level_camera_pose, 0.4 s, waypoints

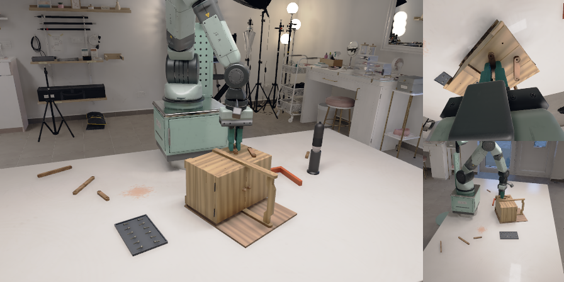R 79 369 934, 0 100 -1, 99 0 14, 12. Camera 549, 1 35 94, 100 -2 0
R520592484500600499599500514012

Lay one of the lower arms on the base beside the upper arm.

R520593484500600499599500514026
